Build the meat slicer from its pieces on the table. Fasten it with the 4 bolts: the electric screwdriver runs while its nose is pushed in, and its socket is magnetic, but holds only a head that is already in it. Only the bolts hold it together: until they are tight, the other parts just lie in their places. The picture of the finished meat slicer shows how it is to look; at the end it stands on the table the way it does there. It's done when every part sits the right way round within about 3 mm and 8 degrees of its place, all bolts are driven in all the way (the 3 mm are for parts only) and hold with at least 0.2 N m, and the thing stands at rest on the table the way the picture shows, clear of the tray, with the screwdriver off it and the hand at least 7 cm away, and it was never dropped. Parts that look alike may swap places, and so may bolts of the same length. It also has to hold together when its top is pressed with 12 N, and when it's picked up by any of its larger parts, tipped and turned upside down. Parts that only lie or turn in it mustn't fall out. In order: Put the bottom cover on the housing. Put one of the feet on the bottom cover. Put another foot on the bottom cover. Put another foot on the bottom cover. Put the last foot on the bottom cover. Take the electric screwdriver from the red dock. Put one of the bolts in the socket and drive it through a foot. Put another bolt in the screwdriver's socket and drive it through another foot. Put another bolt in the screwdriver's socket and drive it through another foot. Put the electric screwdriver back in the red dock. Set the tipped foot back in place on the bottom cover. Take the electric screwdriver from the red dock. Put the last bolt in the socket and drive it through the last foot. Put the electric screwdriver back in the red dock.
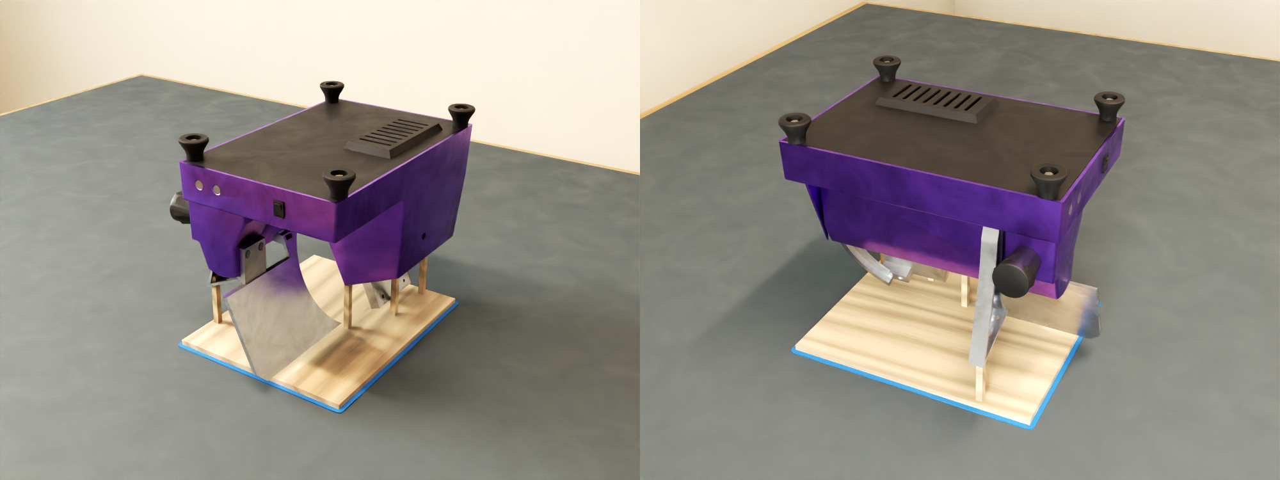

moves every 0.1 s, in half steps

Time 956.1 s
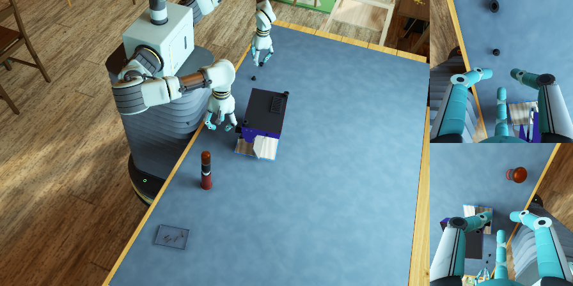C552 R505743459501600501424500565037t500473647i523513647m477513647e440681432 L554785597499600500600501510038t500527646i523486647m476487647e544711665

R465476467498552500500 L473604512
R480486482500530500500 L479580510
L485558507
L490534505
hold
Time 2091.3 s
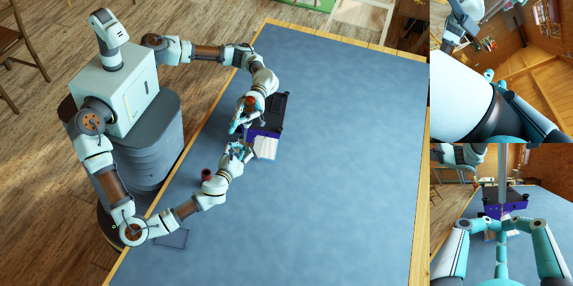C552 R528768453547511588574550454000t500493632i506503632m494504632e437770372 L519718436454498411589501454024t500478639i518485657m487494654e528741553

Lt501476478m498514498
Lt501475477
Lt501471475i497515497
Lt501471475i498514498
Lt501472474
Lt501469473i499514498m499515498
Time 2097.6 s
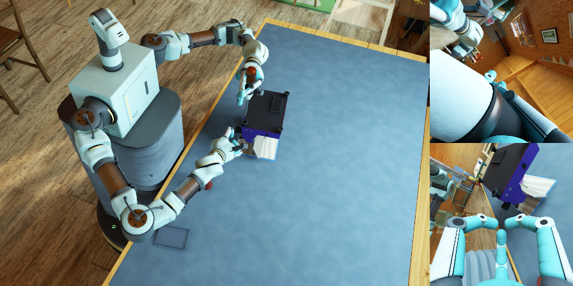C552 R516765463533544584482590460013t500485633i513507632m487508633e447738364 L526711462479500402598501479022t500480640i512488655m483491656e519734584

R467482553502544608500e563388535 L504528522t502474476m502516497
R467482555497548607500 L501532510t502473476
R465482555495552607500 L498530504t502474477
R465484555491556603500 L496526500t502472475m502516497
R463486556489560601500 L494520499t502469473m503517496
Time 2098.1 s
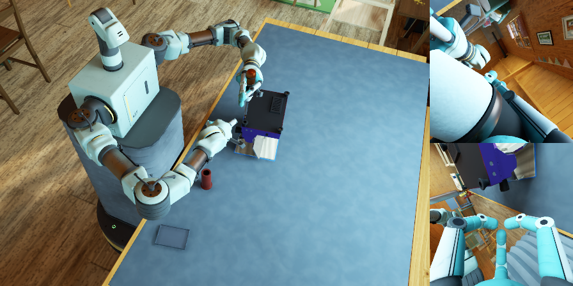C552 R510763474518564574416549478013t500485633i513507632m487508633e459716373 L527718465482499402598501482019t500484643i512488655m483491656e516737588

R463486556485564600500 L494516499t502471474i500513498m504517496
R465484555482566596500 L494512499t502472474
R468484551480562586500 L496508498t502473475
R474486544480556574500 Lt502475477
R479490532483544556500 Lt502473475
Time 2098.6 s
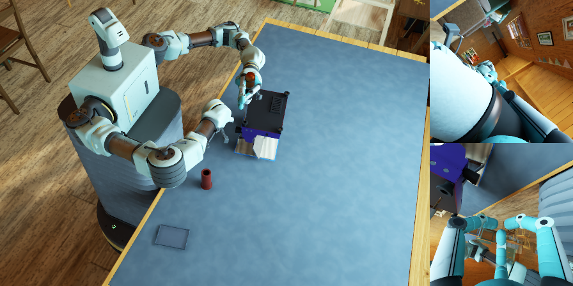C552 R503761483502578563401491514013t500485633i513507632m487508633e469700388 L527721465482499402598501482017t500483642i511489655m485492655e515739588

R484492522487532539500 Lt502471474
Lt502470474
R492496505 Lt502472473
Lt502472473m501515497
Lt502471473
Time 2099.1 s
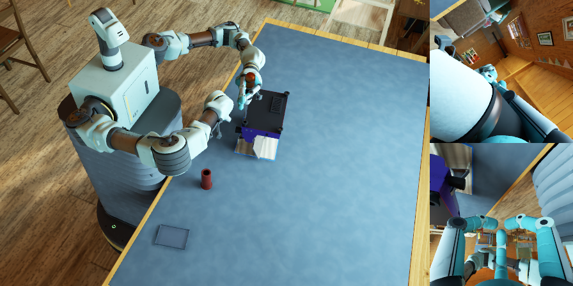C552 R501760487495582557410472532013t500485633i513507632m487508633e471697393 L527721465482499402598501482021t500478639i511489655m485492655e516739588

R496498500500500500500 Lt502475476
Lt502476476m500515497
Lt502475476
Lt502475477i500512499
Lt502476477
Lt502473475i501512499
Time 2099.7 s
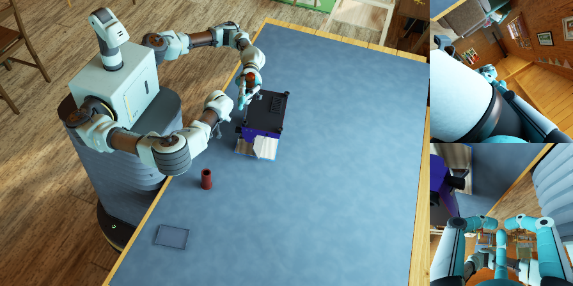C552 R501760487495582557410471532013t500485633i513507632m487508633e471697393 L527721465482499402598501482020t500481641i514487656m486493655e516739588

Lt502472474m499514498
Lt502472474
Lt502472474i499514498
Lt502474475
Lt502472474
Lt502472474i499514498
Lt502474475i498514498
Lt502473475m502516496
Lt502473475
Lt502474476i498514498
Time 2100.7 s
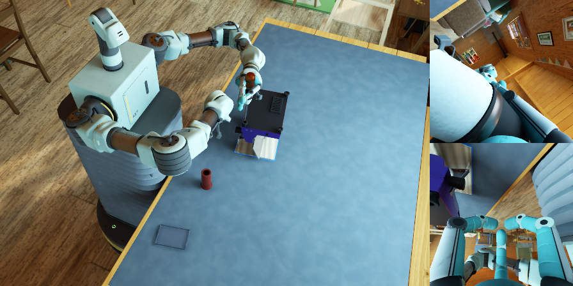C552 R501760487495582557410471532013t500485633i513507632m487508633e471697393 L527721465482499402598501482021t500480641i514487656m486493655e516739588

Lt502473475i499514498m501515497
Lt502471474m499514498
Lt502470473m498514498
Lt502470473i497515497m499514497
Lt502470473m499514497
Lt502471473i497515497m499514498
Lt502470472
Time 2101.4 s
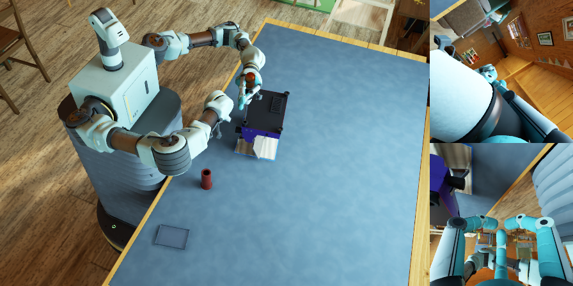C552 R501760487495582557410471532013t500485633i513507632m487508633e471697393 L527721465482499402598501482016t500485644i511489655m486493655e516739588

Lt502469472i499513498m498514498
Lt502469472i500513498
Lt502469471
Lt502470471m499514498
Lt502471472
Lt502471472
Lt502471472
Lt502471472
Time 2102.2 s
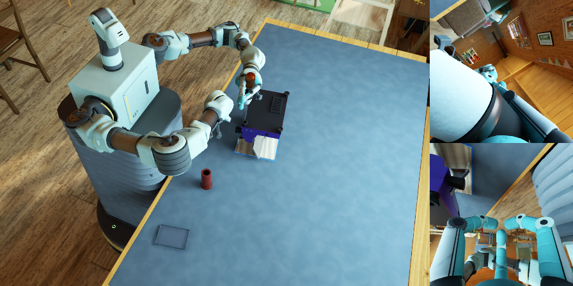C552 R501760487495582557410471532013t500485633i513507632m487508633e471697393 L527721465482499402598501482020t500480641i511489655m483491656e516739588

Lt502472473m502516497
Lt502470471i501513499
R498498502498504500500 Lt502469470
R503498508498512500500 Lt502470471i501513499m503516496
R508498521496526500500 Lt502473473
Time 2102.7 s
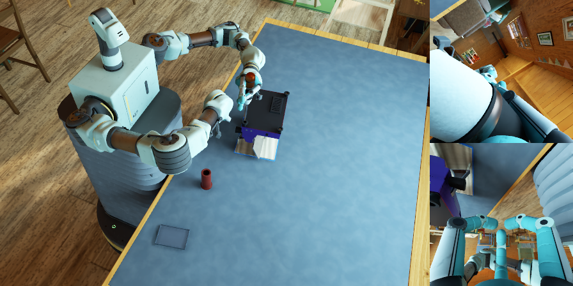C552 R502760488496582557411472536013t500485633i513507632m487508633e471696394 L527721465482499402598501482023t500479639i514487656m485492655e516739588

R515498535494540501500 Lt502474474i499514498
R520496544494550501500 Lt502473474i499514498
R522496548494556501500e505422578 Lt502474474m500515497
R525496550496560498500 Lt502474474i499514498m500515497
R525496552500564498500 Lt502472473i498515498
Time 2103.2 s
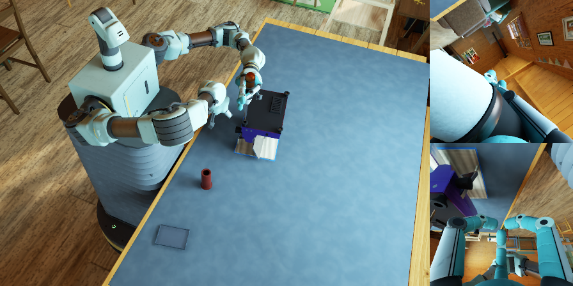C552 R507760497516585551430474566013t500485633i513507632m487508633e472683406 L527721465482499402598501482022t500477638i514487656m487493654e515739588

R525496552504564496500e490418615 Lt502474475m499514498
R521498552506562497500e495446603 Lt502475475i498514498m498514498
R518498543508552497500e503478574 Lt502472473i498515498m499514498
R513498533508540497500 Lt502471473m500514498
R508496519506526497500e510508521 Lt502474475
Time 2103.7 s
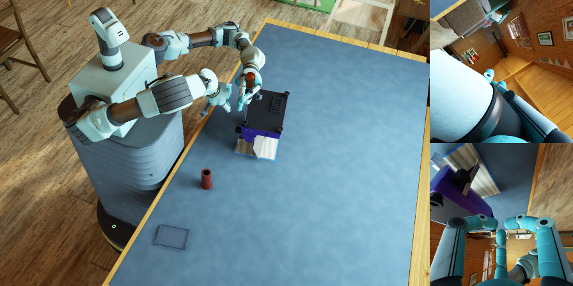C552 R512761506535582544457472586013t500485633i513507632m487508633e471672424 L527721465482499402598501482024t500482642i518485657m483491656e516739588

Lt502473474
Lt502470472i495516497m501515497
L496496500t502472474m501515497
Lt502474475i496516497m501516497
Lt502472473i496516496m503516496
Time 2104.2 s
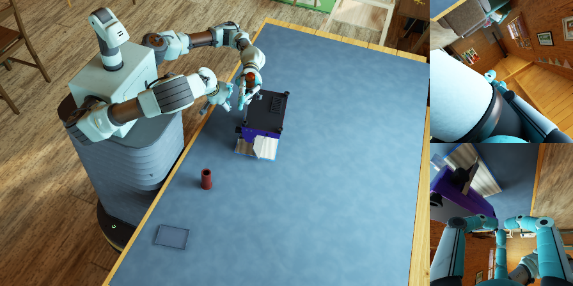C552 R513760507537582544461471587013t500485633i513507632m487508633e472672426 L527721465482499402598501482021t500481641i513487656m483491656e516739588

Lt502470472i496516496
Lt502472474
Lt502473474m501515497
Lt502471473m499514498
Lt502470472i500512498
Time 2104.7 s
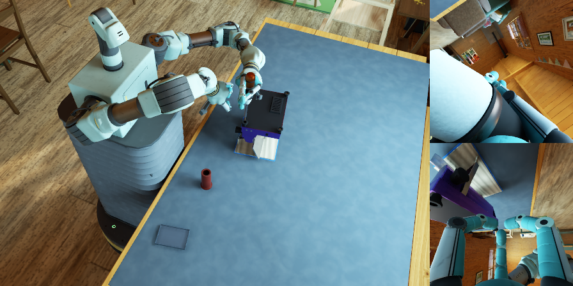C552 R513760507537582544461471587013t500485633i513507632m487508633e472673426 L527721465482499402598501482015t500483643i510490654m486492655e516739588

Lt502470472
Lt502470471i501511499m500515497
Lt502473473
Lt502474475
Lt502475475m499514498
Lt502475475m499514498
Lt502473474
Lt502475476
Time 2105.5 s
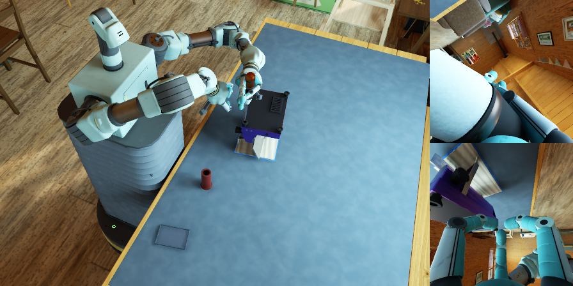C552 R513760507537582544461471587013t500485633i513507632m487508633e472672426 L527721465482499402598501482021t500479640i511489655m484491656e516739588

Lt502475476
Lt502474475
Lt502473474
Lt502474475
Lt502475476m502516497
Lt502475477i499512499
Lt502476477
Lt502474476i500512499
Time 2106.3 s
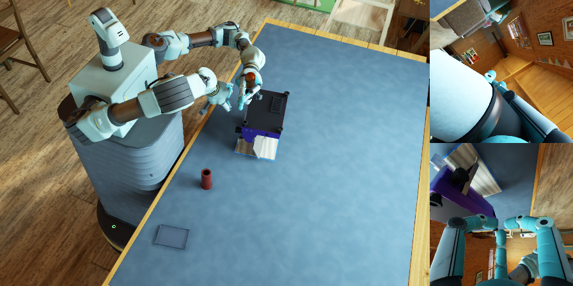C552 R513760507537582544461471587013t500485633i513507632m487508633e472672426 L527721465482499402598501482021t500482642i513487656m483491656e516739588

Lt502472474m504517496
Lt502472474
Lt502471473i496515497
Lt502473474m502516496
Lt502474475i497515497
Lt502475476
Lt502476477
Lt502476477m500514497
Lt502476478
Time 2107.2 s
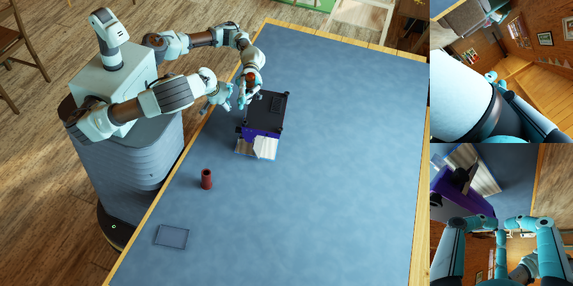C552 R513760507537582544461471587013t500485633i513507632m487508633e472672426 L527721465482499402598501482018t500479640i511488655m488494654e516739588

Lt502476478
Lt502474476i501513499
Lt502472475
Lt502472475i501514499m499514498
Lt502473475m498513498
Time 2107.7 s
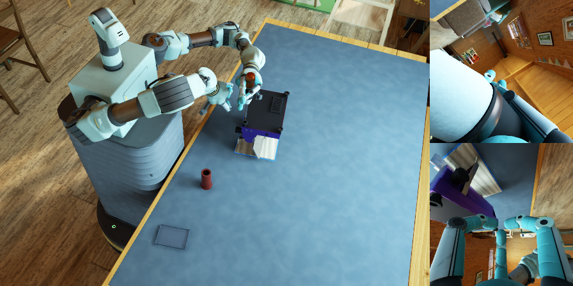C552 R513760507537582544461471587013t500485633i513507632m487508633e472672426 L527721465482499402598501482022t500480640i516485657m487493655e516739588

Lt502475477i498515497m498513498
Lt502474476m497513499
Lt502473475i497516497m496512499
Lt502472474i500515498
Lt502471474m499514498
Lt502473475m500515497
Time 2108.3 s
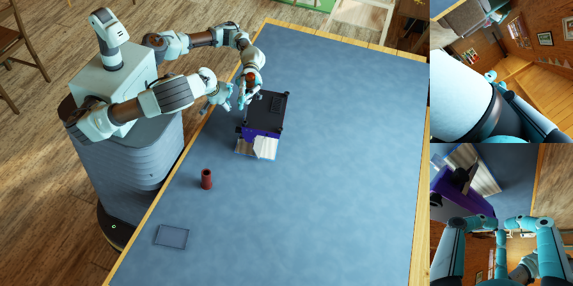C552 R513760507537582544461471587013t500485633i513507632m487508633e472672426 L527721465482499402598501482022t500479640i512488655m483491656e516739588

Lt502474476
Lt502471474
Lt502470473m500515498
Lt502471473
Lt502473475
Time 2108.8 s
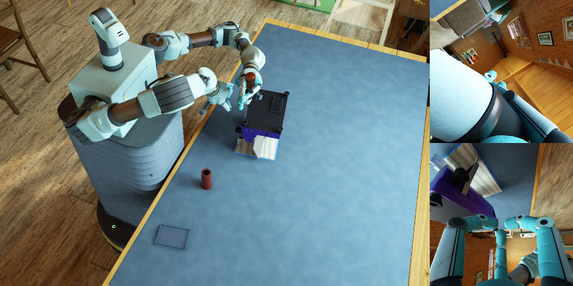C552 R513760507537582544461471587013t500485633i513507632m487508633e472672426 L527721465482499402598501482023t500479640i513488655m482491656e516739588

Lt502474475m501515497
Lt502472474
Lt502471473m504517497
Lt502471472m505518496
Lt502470472m505518496
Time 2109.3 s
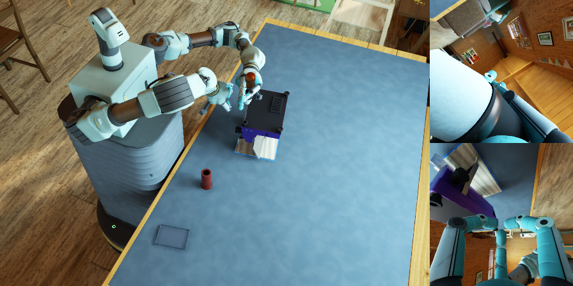C552 R513760507537582544461471587013t500485633i513507632m487508633e472672426 L527721465482499402598501482024t500479640i513488655m480489657e516739588

Lt502473473m506518495
Lt502475475
Lt502475476m506518495
Lt502476476m504517495
Lt502476476m506518494
Lt502476477m504517495
Lt502476477m504517494
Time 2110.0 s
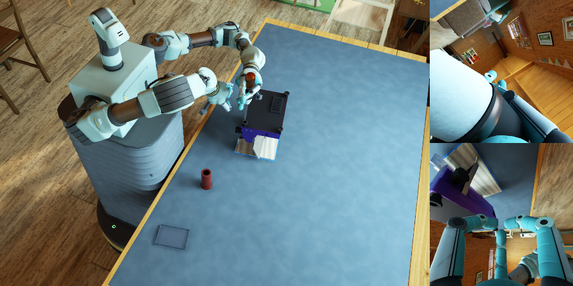C552 R513760507537582544461471587013t500485633i513507632m487508633e472672426 L527721465482499402598501482021t500477637i513488655m487493655e516739588

Lt502477478m501515494
Lt502476478m501515494
Lt502475477i501514498m499513496
Lt502474476m495511499
Lt502472475m493510501
Lt502472475i501513499m493509501
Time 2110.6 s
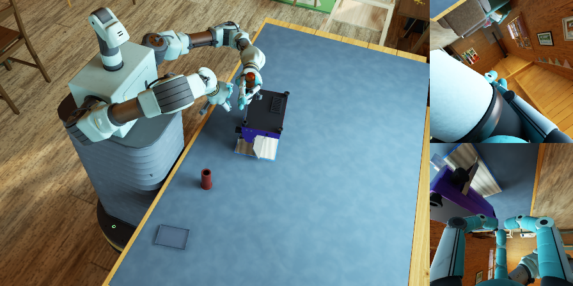C552 R513760507537582544461471587013t500485633i513507632m487508633e472672426 L527721465482499402598501482015t500480641i512489655m491496652e516739588

Lt502474476i501513499m494510501
Lt502472474i501513499
Lt502471474
Lt502472474i500514498
Lt502473475i500514498
Lt502472474i499514498
Lt502472474i498514498m498512499
Lt502471473
Lt502472473m498512499
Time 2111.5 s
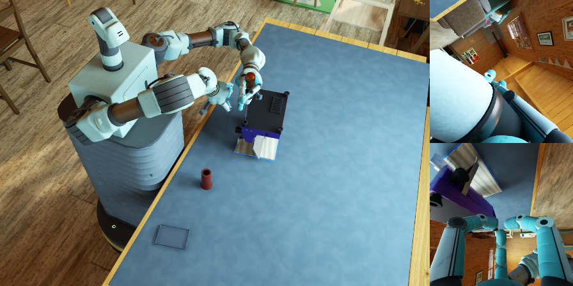C552 R513760507537582544461471587013t500485633i513507632m487508633e472672426 L527721465482499402598501482021t500481641i515487656m485493655e516739588

Lt502472474i498514498m498512499
Lt502474475
Lt502474476m499513498
Lt502471473i498514498
Lt502471473i497515497
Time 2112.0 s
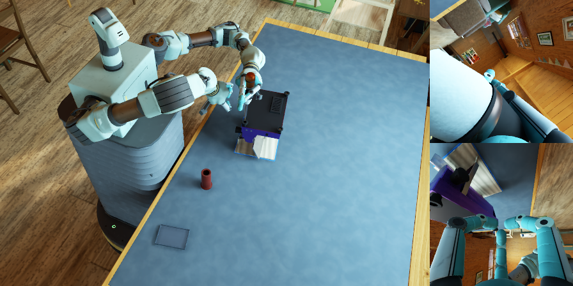C552 R513760507537582544461471587013t500485633i513507632m487508633e472672426 L527721465482499402598501482025t500484643i516486656m479488657e516739588

L498502498t502470472m503516497
L498512500t502471472i496515497m504517497
L500518500t502474475i496515497m504517496
L498516500t502475476m505518496
L498510500t502475476
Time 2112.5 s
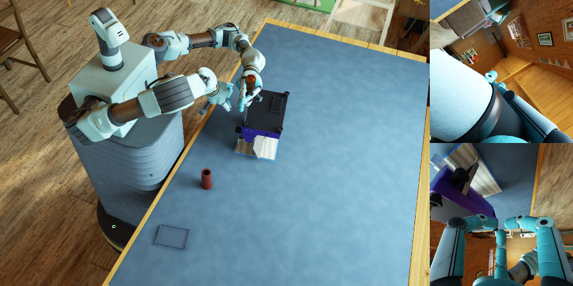C552 R513760507537582544461471587013t500485633i513507632m487508633e472673426 L527724465482499402598501482023t500480641i512488655m480489657e515741588

L498508498t502473474i498514497m506519495
L498506498t502470473m505518495
L496506498t502471473i499513498m505518495
L496506498502500498500t502472473m505518494
L494508499t502470472i500512499m504518494
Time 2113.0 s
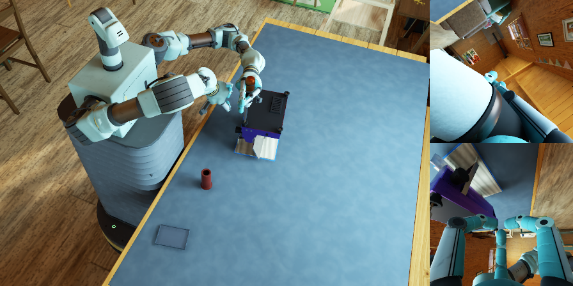C552 R513760507537582544461471587013t500485633i513507632m487508633e472672426 L527725465482500402598500482020t500482642i511489655m483490656e515742588

L494508499500500498500t502470472i499513498m503517494
L494510499498500498500t502473474i499513498m499514496
L496508496t502474475m496512498
L497498494t502472473i501513498m495511499
L498494496t502472473m494510500
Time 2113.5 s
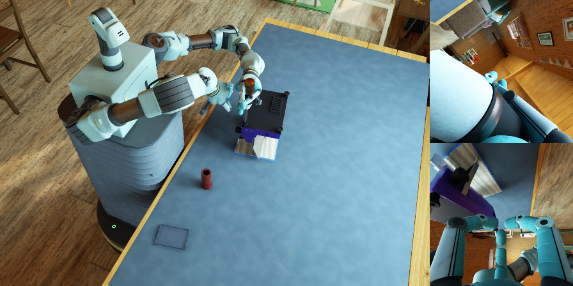C552 R513760507537582544461471587013t500485633i513507632m487508633e472673426 L527727465482498402598500482017t500479639i511489655m489495652e514744588

L498494500t502473474i501512499m494510500
L496496502t502474475i501513499m494510500
L494496503t502474475i501513499
L492496499t502473474i500513498
L492496497t502473474
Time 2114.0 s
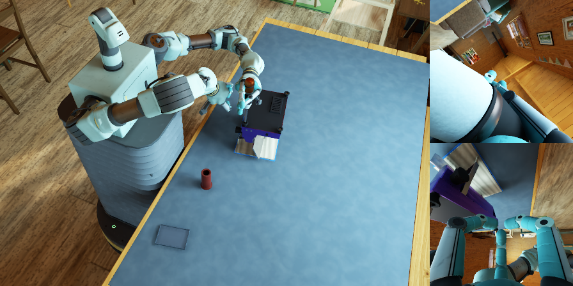C552 R513760507537582544461471587013t500485633i513507632m487508633e472672426 L527727465482498402598499482020t500480640i512488655m485493654e514744588

L493496495t502472474m497511499
L495496494t502473475
Lt502472474m498511499
L500494498t502468471
Lt502467470i501512499m500512498
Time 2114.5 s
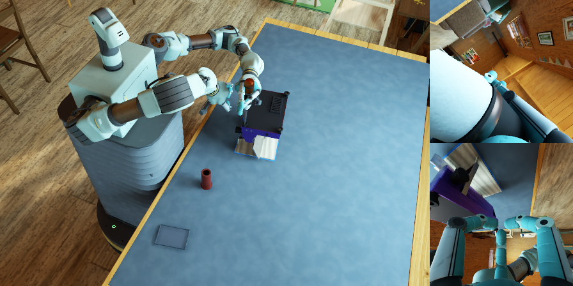C552 R513760507537582544461471587013t500485633i513507632m487508633e472672426 L527727465482498402598499482019t500482642i512488655m484492655e515744587

L498494500t502469472m501513498
Lt502471472i501512499
Lt502471472
Lt502472472
Lt502471472i499514498
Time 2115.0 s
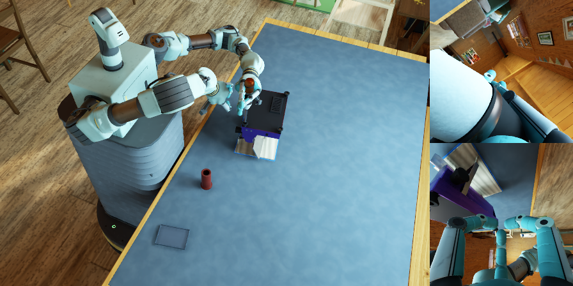C552 R513760507537582544461471587013t500485633i513507632m487508633e472672426 L527727465482498402598499482022t500480641i514487656m483491656e515744587

Lt502471472m502514497
Lt502474474m503514497
Lt502473473i498514498
Lt502472473
Lt502475475
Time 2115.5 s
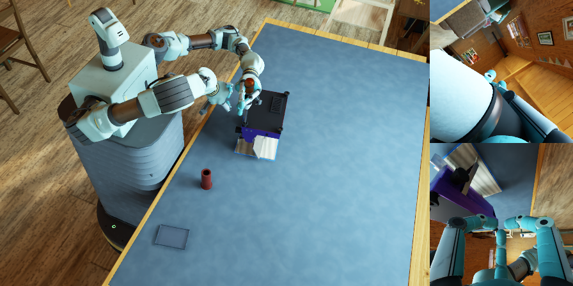C552 R513760507537582544461471587013t500485633i513507632m487508633e472672426 L527727465482498402598499482021t500481641i514487656m485492655e515744587

Lt502474475
Lt502471472i498514498
Lt502473474
L496498500t502474474i497514497
L495500507t502473474i496515497
L493502511t502474475
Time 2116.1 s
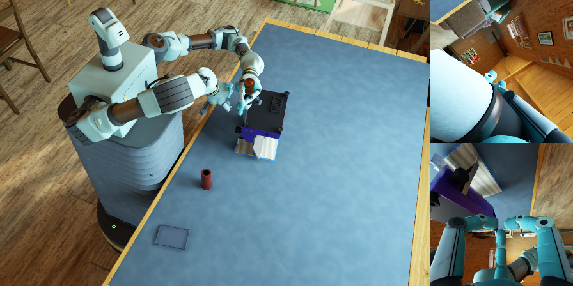C552 R513760507537582544461471587013t500485633i513507632m487508633e472672426 L527727465482498402598499482021t500479639i512488655m485492655e514744588

L493506509t502475476
L494510505t502473474
L494512501t502473475
L496512496t502473474
L495512494t502472473
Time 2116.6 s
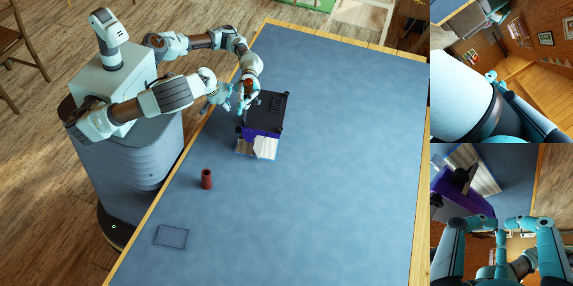C552 R513760507537582544461471587013t500485633i513507632m487508633e472673426 L526729466482499402598499482020t500480641i512488655m485492655e513745589

L497508494t502471473i499513498
L497504492t502474475
Lt502475476
L497502492t502475476
L497504494t502475476i500512498
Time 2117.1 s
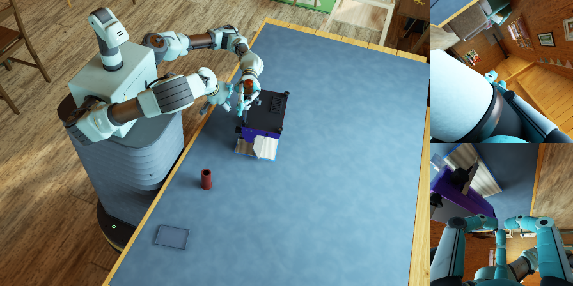C552 R513760507537582544461471587013t500485633i513507632m487508633e472673426 L526729465482500402598499482020t500479640i512488655m485492655e514744588

L498504498t502474476
L498504500t502475477i501512498
L496504502t502474475i501512498
L494504501t502471474i500512498m502514497
Lt502471474i499512498
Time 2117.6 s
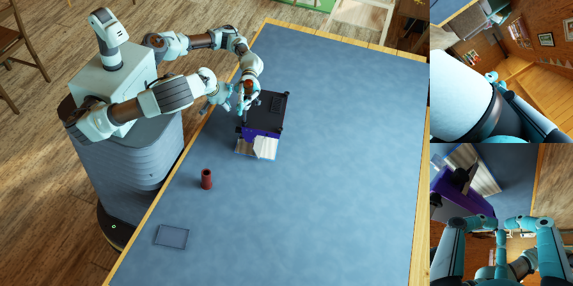C552 R513760507537582544461471587013t500485633i513507632m487508633e472673426 L526729466482500402598499482018t500480640i510490654m485492655e514744588

L494504499t502473475
L494504497t502473475i501512499
L493504495t502471473m501513498
L495506494t502471473i501511499
L497504494t502472473i502510499
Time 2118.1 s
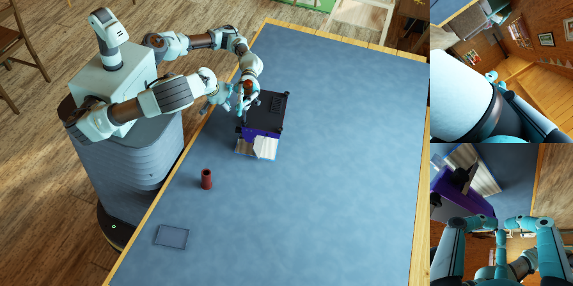C552 R513760507537582544461471587013t500485633i513507632m487508633e472673426 L526729465482500402598498482023t500477638i511489655m483491656e514744588

Lt502475476i502510500m502514497
L500504496t502476476m501514497
L498504498t502475476i501511499m502514497
L498504500t502474475m502514497
Lt502476477i495515497
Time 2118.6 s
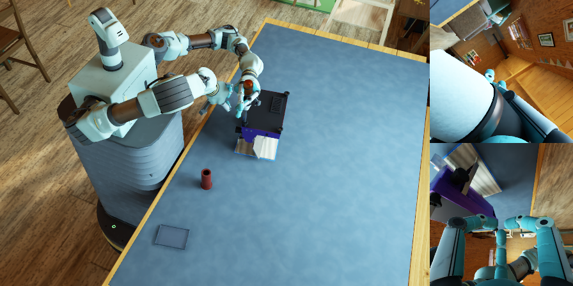C552 R513760507537582544461471587013t500485633i513507632m487508633e472673426 L526729465482500402598499482024t500479639i516485657m485492655e514744588

Lt502476477i493516497
L496504498t502476477i493516496
Lt502476478i494516496
Lt502477478i498514497
Lt502476478i502511498m500514498
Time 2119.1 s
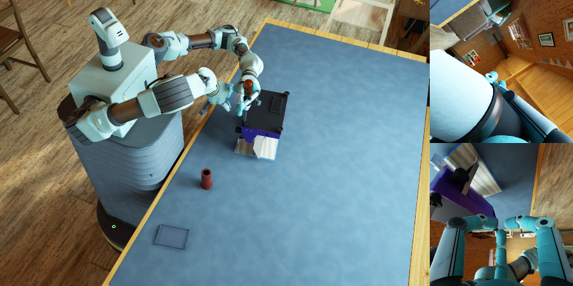C552 R513760507537582544461471587013t500485633i513507632m487508633e472673426 L526729465482500402598498482018t500481641i510489654m486492655e514744588

Lt502474476i503511499
Lt502475477i504511500
Lt502475477
Lt502475477m501515497
Lt502475477i501512499
